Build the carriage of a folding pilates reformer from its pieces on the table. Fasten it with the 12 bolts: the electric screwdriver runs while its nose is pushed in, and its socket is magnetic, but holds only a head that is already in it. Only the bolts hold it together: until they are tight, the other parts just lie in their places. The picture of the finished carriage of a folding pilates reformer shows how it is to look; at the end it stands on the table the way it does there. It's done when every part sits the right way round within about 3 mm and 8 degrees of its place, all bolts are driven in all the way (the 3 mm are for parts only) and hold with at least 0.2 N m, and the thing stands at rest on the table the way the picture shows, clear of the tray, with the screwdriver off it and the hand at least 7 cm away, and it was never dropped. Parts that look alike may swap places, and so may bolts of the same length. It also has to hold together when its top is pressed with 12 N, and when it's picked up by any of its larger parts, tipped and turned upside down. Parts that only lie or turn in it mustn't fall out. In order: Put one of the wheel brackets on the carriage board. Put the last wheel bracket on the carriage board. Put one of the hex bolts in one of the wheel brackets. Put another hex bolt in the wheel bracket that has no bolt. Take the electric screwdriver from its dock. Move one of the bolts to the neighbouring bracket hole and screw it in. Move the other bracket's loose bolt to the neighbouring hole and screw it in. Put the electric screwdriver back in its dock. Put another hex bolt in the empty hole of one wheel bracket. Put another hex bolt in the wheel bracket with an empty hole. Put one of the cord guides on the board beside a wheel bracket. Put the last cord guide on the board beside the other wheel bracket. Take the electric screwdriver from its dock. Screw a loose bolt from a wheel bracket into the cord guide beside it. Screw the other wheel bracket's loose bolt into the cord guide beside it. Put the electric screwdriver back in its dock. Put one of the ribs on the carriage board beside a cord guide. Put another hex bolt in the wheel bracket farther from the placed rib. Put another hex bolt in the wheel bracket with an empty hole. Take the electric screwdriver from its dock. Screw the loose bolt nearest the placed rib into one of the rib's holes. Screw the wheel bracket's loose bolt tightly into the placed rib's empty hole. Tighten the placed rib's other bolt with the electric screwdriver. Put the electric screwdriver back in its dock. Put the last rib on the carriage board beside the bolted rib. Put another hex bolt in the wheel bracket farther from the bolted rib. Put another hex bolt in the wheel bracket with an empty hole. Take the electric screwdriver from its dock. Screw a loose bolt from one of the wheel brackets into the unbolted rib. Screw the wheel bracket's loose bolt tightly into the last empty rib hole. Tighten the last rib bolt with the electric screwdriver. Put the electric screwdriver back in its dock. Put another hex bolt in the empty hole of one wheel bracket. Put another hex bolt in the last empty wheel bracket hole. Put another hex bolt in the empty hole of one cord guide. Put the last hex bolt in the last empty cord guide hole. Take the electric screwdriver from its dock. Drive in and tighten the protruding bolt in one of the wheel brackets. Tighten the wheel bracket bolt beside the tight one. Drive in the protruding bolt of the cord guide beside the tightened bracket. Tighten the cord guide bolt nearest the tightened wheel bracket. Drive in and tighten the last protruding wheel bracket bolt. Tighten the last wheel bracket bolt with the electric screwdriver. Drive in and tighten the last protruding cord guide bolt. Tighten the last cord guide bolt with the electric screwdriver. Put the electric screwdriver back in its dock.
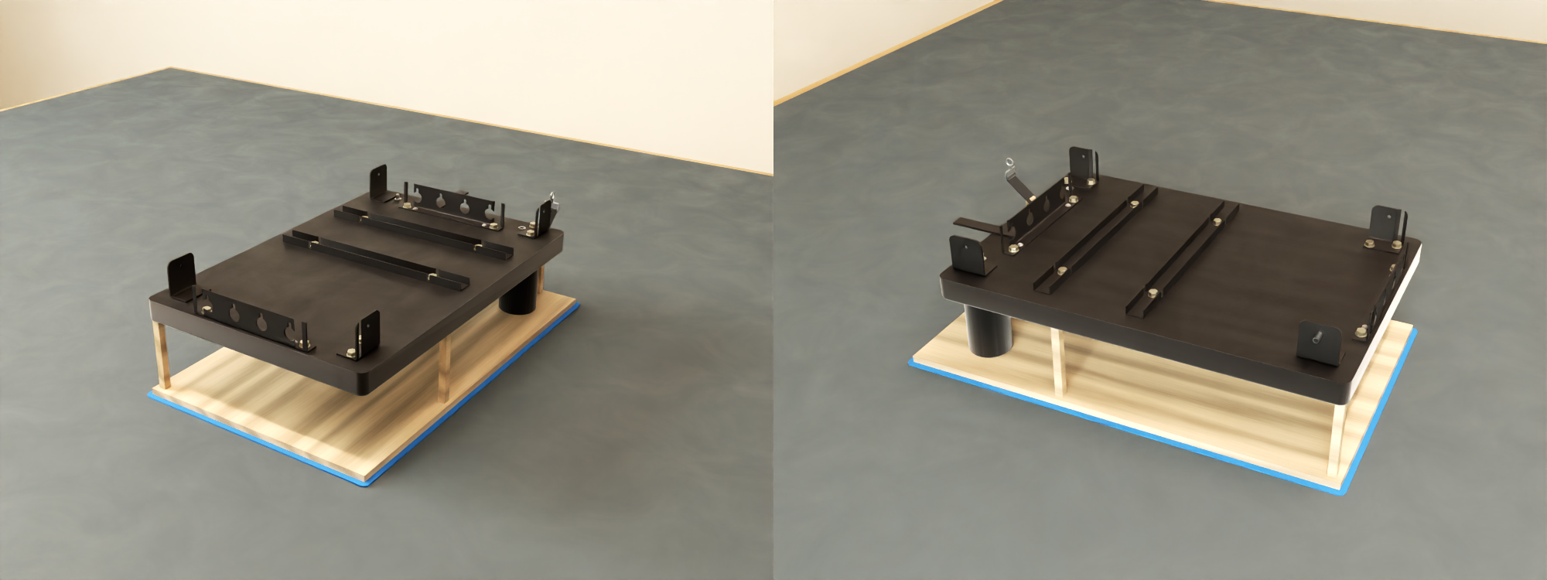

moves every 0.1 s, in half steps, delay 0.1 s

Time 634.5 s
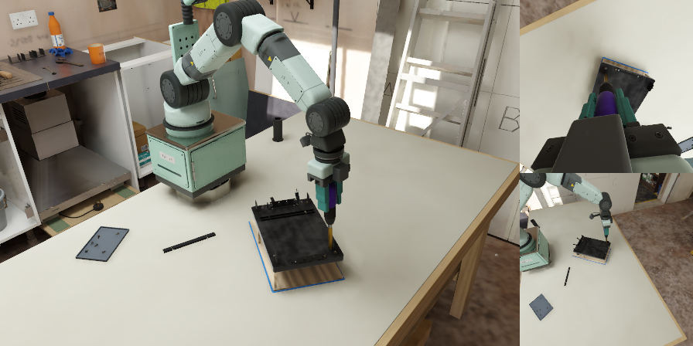C530 R537657481506600501429505430034e486558533

R500500500498460499500
R500500500498460499500
R500500500497458501500
R500500500497460501500
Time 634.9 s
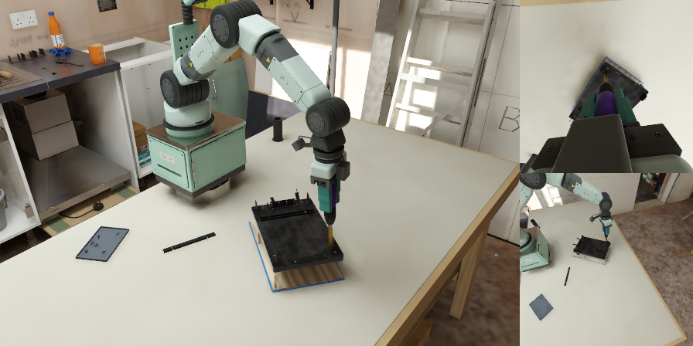C530 R537657482506600501453504412034e484558531

R500498500497460498500
R500498500497460498500
R500498500498460499500
R498498499497460501500
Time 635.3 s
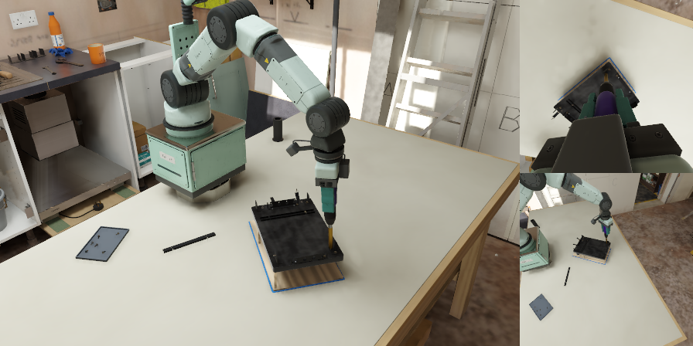C530 R537657482506600501480502402034e482558530

R500498500496460500500
R500498500498472499500
R500500500
hold
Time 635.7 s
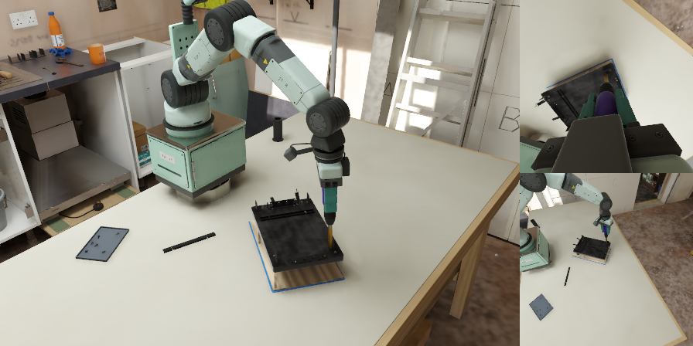C530 R537657481506600501500501400034e481558529

hold
hold
R500498500
hold
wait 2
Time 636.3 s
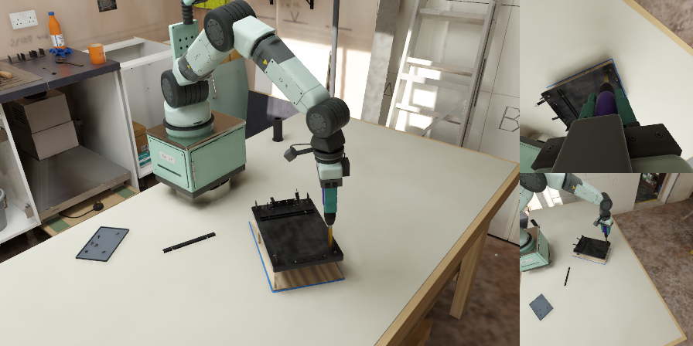C530 R537657481506600501499501400034e481559529

hold
hold
hold
hold
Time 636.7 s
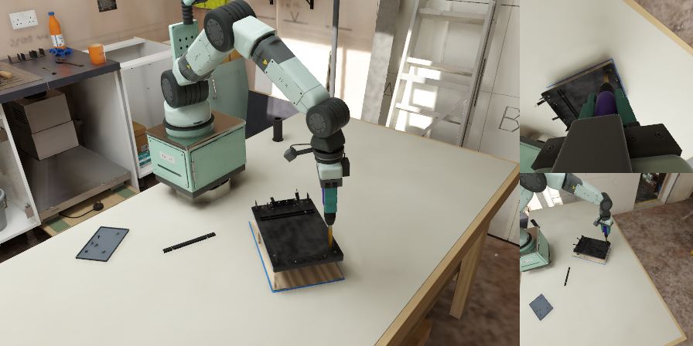C530 R537657481506600501499501400034e481559529

hold
hold
hold
hold
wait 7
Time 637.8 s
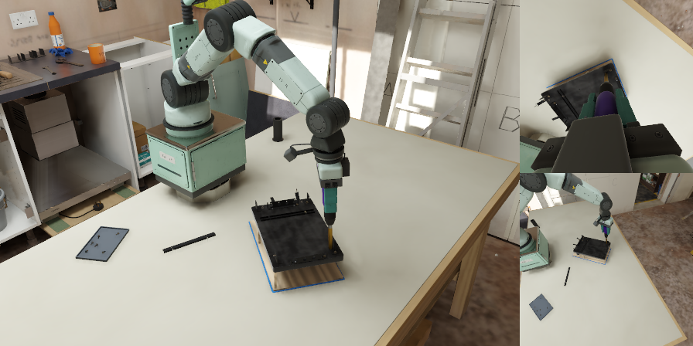C530 R537657481506600501499501400034e481559529

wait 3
R500496500
R500494500
R500490500
R498488499
R498486499
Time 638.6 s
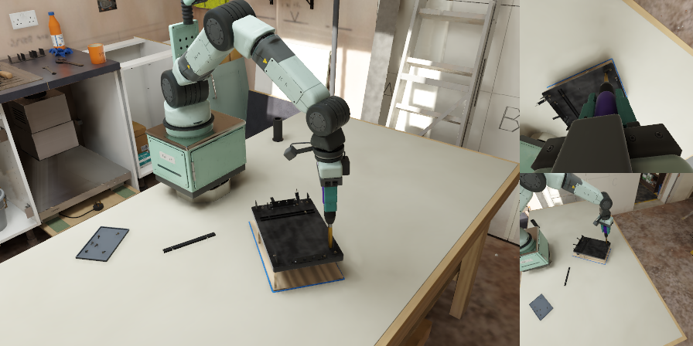C530 R537655481506600501499501400034e481558529

R494474499500502500500
R488458500500504500500
R474448513500516500500
R458452534501530503500
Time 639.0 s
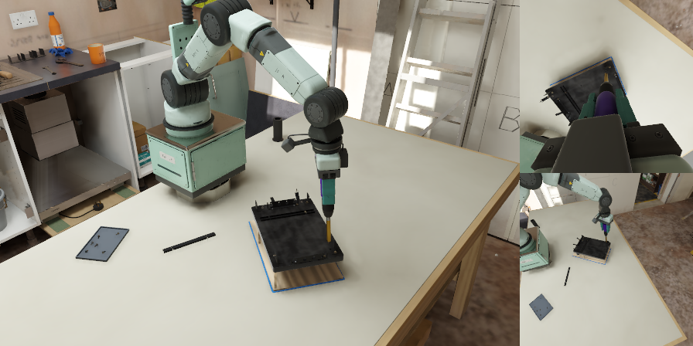C530 R533647483506600501491501400034e478553532

R441464556501546505500
R430480575503560506500
R421488586503572506500
R421488586504578505500
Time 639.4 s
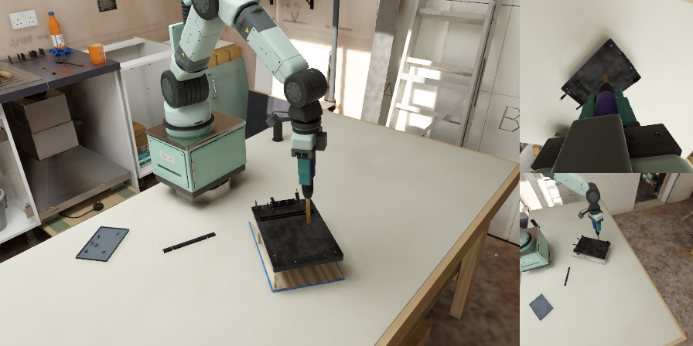C530 R518643499503600500449501414034e471540545

R422488584501576505500
R424490581501570505500
R434500571502556504500
R450514555501542503500
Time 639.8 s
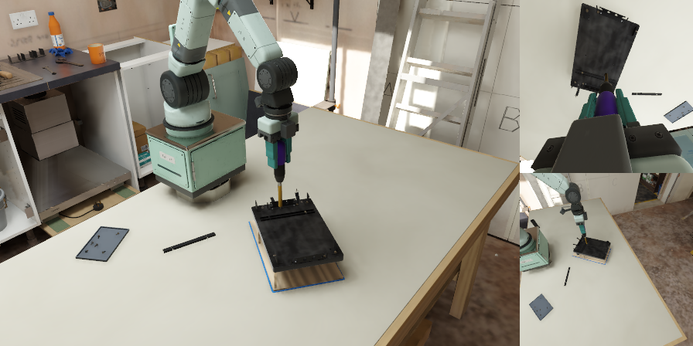C530 R503643514501600500416501446034e463531560

R469526535501528503500
R486532517502516501500
R495524504500508500500
hold
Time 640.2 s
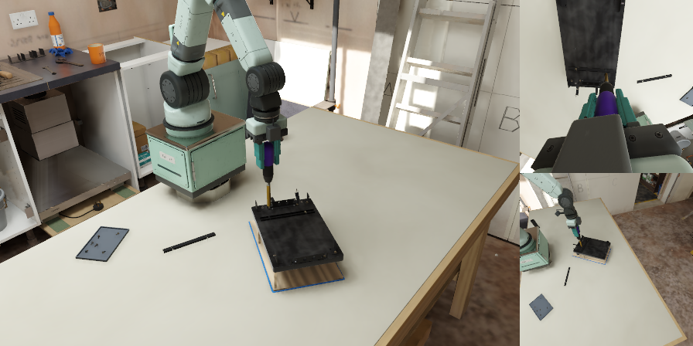C530 R500648517500600500410500456034e464531560

hold
hold
hold
hold
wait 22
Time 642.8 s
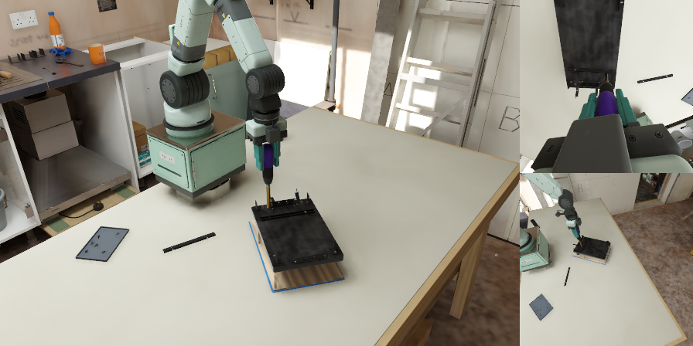C530 R500648517500600500410500456034e464531561

hold
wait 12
R500500500
R502508501
R501518503
